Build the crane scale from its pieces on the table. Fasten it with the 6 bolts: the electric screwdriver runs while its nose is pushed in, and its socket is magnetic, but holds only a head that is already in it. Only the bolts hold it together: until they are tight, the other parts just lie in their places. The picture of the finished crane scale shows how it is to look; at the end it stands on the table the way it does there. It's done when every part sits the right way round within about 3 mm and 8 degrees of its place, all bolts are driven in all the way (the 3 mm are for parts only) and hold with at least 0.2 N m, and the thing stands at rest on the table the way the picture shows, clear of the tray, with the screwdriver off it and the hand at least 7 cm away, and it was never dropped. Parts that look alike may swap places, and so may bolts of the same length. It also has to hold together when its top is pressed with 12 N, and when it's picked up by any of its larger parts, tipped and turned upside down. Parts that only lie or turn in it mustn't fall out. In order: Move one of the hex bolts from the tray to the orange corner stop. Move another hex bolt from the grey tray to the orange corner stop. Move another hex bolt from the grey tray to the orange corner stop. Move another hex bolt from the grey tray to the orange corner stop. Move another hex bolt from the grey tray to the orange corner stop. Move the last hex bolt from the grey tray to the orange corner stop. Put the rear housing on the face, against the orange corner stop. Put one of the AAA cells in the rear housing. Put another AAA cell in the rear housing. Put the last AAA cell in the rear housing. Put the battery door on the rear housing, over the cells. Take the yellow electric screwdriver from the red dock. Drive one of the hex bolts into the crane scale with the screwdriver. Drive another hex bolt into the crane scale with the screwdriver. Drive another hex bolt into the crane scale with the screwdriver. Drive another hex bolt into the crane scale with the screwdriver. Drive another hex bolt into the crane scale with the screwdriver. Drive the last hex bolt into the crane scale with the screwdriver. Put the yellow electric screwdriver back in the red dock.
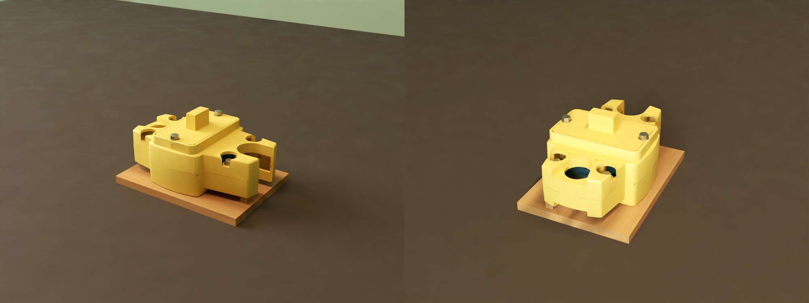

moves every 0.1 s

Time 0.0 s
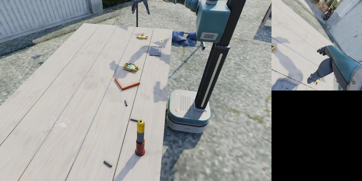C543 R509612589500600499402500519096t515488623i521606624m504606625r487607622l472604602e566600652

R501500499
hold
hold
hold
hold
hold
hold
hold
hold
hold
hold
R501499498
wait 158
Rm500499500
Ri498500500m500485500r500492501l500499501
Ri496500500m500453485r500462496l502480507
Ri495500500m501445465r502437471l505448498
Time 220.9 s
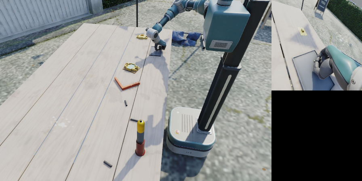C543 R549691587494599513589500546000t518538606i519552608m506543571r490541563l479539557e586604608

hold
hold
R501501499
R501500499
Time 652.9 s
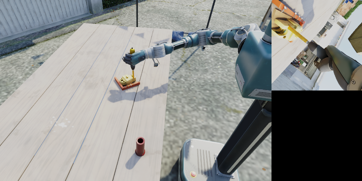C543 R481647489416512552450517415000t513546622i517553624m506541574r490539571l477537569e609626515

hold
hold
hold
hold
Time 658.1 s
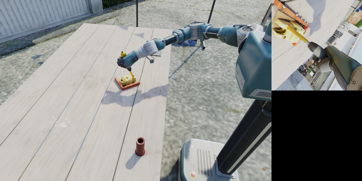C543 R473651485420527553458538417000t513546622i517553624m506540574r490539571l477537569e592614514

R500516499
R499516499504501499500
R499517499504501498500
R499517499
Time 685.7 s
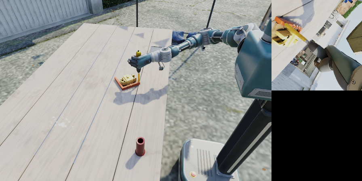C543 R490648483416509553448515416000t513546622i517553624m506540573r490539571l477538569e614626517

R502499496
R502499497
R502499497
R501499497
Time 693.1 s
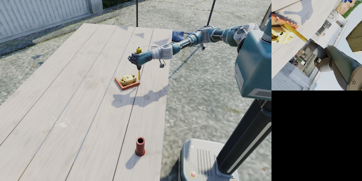C543 R491641482416509553449516416000t513546622i517553624m506540573r490539571l478538569e613622518

R499485487507495499500
R499488481510492498500
R498492476513490497500
R498496473515489497500
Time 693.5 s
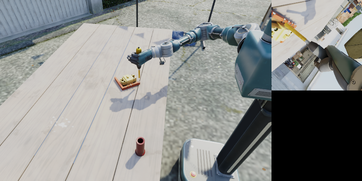C543 R490637475411504546457528414000t513546622i517553624m506540573r490539571l478538569e609617519

R499497472516488497500
R501499472516488497500
R502500473516488497500
R503504474516488497500
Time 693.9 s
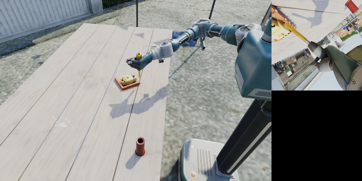C543 R489636464405498531472548417000t512546622i517553624m506540573r490539571l478538569e604612519

R503506475516488497500
R505508474516488497500
R506509473516488497500
R507511474516488497500
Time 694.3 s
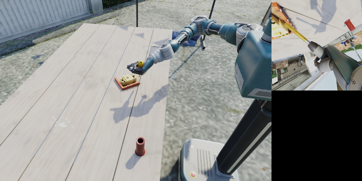C543 R490640453401496514487567427000t512546622i517553624m506540573r490539571l478538569e598607518

R507513477516488497500
R508516480516488497500
R510518482516488497500
R512519483516488497500
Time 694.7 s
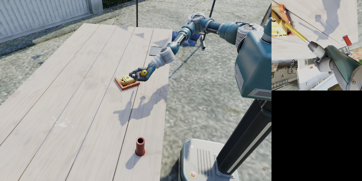C543 R493646444400498496500582443000t512546622i517553624m506540573r490539571l478538569e593603516

R513520482516488497500
R513523482517488497500e483486492
R513525483517488497500
R513525486517488497500
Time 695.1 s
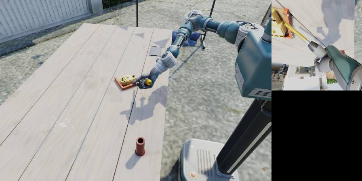C543 R498656437402503480510593464000t512546622i517553624m506540573r490539571l478538569e587598514

R513526489516489497500
R514527491516489497500
R515528492516489497500
R517529493516488497500
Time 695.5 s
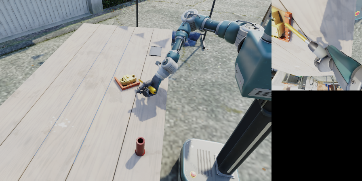C543 R504667433407512466517598487000t512546622i517553624m506540573r490539571l478538569e581597510

R515528495514490497500
R512527497511493497500
R508522497507496498500
R504515499
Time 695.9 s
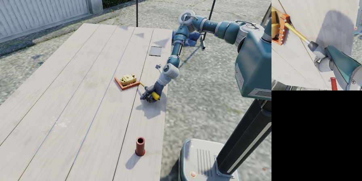C543 R509678431411520459520598504000t512546622i517553624m506540573r490539571l478538569e577598507

R501508499
hold
hold
hold
hold
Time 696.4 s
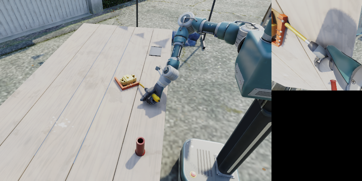C543 R509681431411521459520598505000t512546622i517553624m506540573r490539571l478538569e577600506

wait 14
R501499500
R500500502
R500500504
hold
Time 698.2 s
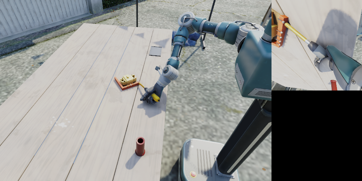C543 R508681432411521459521598505000t512546622i517553624m506540573r490539571l478538569e577599507

R500499501
R500499500
R500499500
R500498500
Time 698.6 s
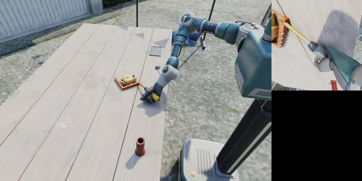C543 R508681433411521459520598505000t512546622i517553624m506540573r490539571l478538569e578599507

R500499500
hold
hold
R501499500
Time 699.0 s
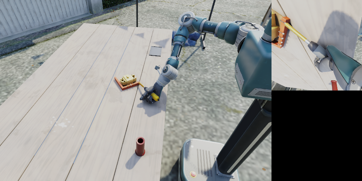C543 R508681433411521459520598505000t512546622i517553624m506540573r490539571l478538569e578599507

hold
hold
hold
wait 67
R500499500
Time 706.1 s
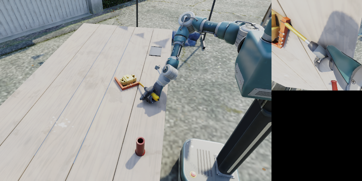C543 R508681434411521459520598505000t512546622i517553624m506540573r490539571l478538569e578599507

R500500500
hold
hold
hold
hold
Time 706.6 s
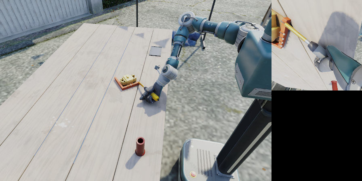C543 R508681434411521459520598505000t512546622i517553624m506540573r490539571l478538569e578599507

hold
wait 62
R500499499
R500498499
hold
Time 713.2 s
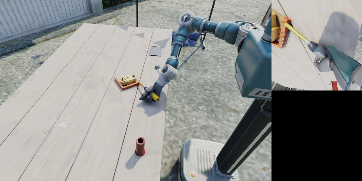C543 R507681434411521459520598505000t512546622i517553624m506540573r490539571l478538569e578599507

R501498498500500501500
R502498497500500502500
R503497496499501505500
R504495496498501508500
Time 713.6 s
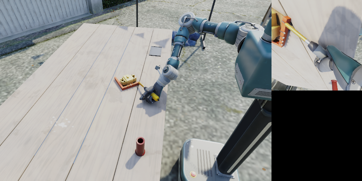C543 R508680433411517459517598504000t512546622i517553624m506540573r490539571l478538569e579601508

R504493496497502510500
R503491495496502510500
R502492496497502508500
R502495497498501506500
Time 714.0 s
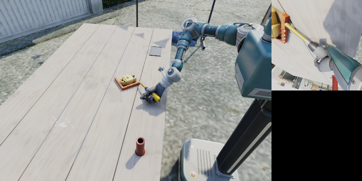C543 R509677432408503461504600499000t512546622i517553624m506540573r490539571l478538569e585609510

hold
R502498499
R501498499
hold
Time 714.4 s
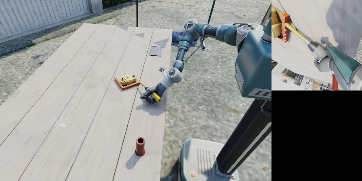C543 R509676432408500461501600498000t512546622i517553624m506540573r490539571l478538569e586611511

hold
hold
hold
hold
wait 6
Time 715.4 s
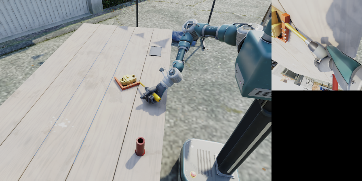C543 R509676432408500461501600498000t512546622i517553624m506540573r490539571l478538569e586611511

hold
hold
hold
hold
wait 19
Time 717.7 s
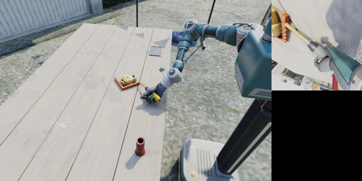C543 R509676432408500461501600498000t512546622i517553624m506540573r490539571l478538569e586611511

hold
hold
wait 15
R500497499
R500494499
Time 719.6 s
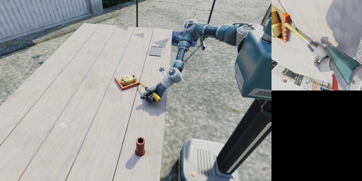C543 R509676432408500461501600498000t512546622i517553624m506540573r490539571l478538569e586611511

R496487500498502500500
R492478501495504500500
R485469503491506500500
R479463506487508500500
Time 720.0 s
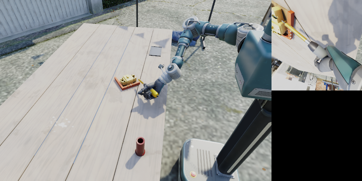C543 R504666433406496467500599488000t512546622i517553624m506540573r490539571l478538569e586608512

R476463509484509500500
R476464512483510500500
R477467512482510500500
R477469512482510501500
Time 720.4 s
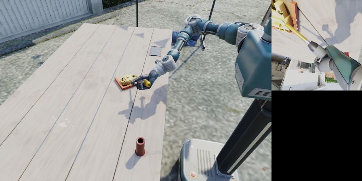C543 R494652439402489482496593464000t512546622i517553624m506540573r490539571l478538569e588605514

R477472512483510501500
R478475514483511500500
R478476516482510500500
R479476519482510500500
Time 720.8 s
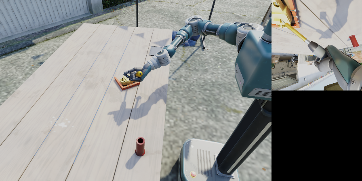C543 R485642446401486500489582443000t512546622i517553624m506540573r490539571l478538569e590606514

R479478522483510501500
R479480524483511501500
R479485526483511500500
R480486526482510500500
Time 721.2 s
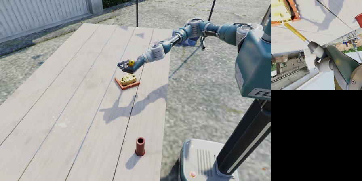C543 R476635457402487518478566428000t512546622i517553624m506540573r490539571l478538569e591609514

R482489526482510501500
R483490528482510501500
R484492529483510500500
R484494529483510500500
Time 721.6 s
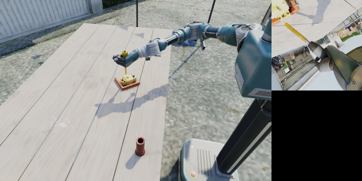C543 R469632469406493534467546417000t512546622i517553624m506540573r490539571l478538569e592613513

R486498528482511500500
R487501528482511501500
R489503528483510501500
R491507525484509500500
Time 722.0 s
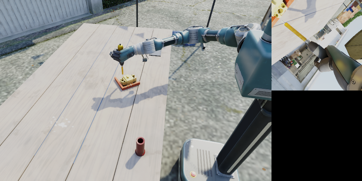C543 R463634482412502547454524414000t512546622i517553624m506540573r490539571l478538569e592620511

R494509520487508500500
R496512513491506500500
R499511506495503500500
R500508502
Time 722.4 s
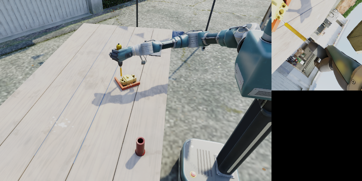C543 R462639487415507553449514415000t512546622i517553624m506540573r490539571l478538569e592626508

R501504500
hold
hold
hold
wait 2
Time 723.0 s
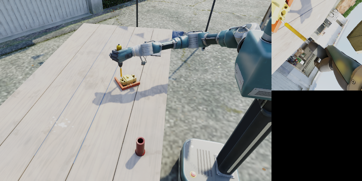C543 R462640488415507553449514416000t512546622i517553624m506540573r490539571l478538569e593627508

Re497490505
Re495482508
Re495477509
Re495476507
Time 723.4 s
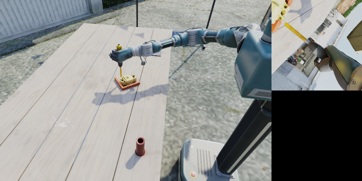C543 R462639488415507553448514416000t512546622i517553624m506540573r490539571l478538569e592622510

Re494476506
Re493476505
Re493476504
Re492475503
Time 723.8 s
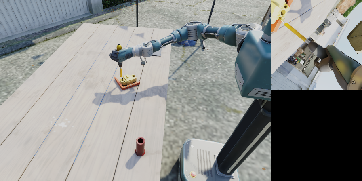C543 R462639488415507553448514416000t512546622i517553624m506540573r490539571l478538569e589613512

Re492475502
Re491474501
Re490473500
Re489472498
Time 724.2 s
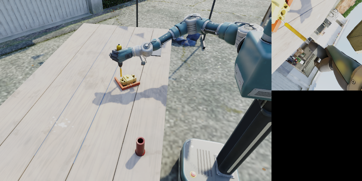C543 R462640488415507553449514415000t512546622i517553624m506540573r490539571l478538569e586603513

Re489472496
R501498498e488471494
Re486471492
Re489477493
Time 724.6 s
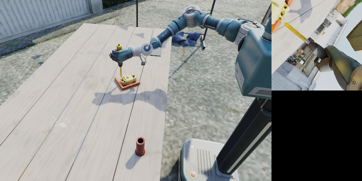C543 R462639487415507552449514415000t512546622i517553624m506540573r490539571l478538569e582591511

hold
R501499499
hold
hold
